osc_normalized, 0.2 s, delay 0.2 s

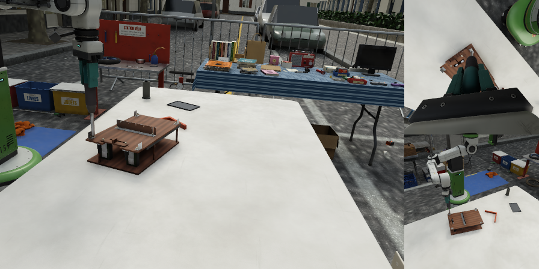R 601 -378 1024, 1 0 -100, -79 61 -1, 32. Base. Camera 1051 -1332 1266, -9 93 -36, 99 13 7

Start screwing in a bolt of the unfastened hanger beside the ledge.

[0.000, 0.005, 0.010, 0.000, 0.001, 0.205, 1.00, 0.000, 0.000, 0.000]
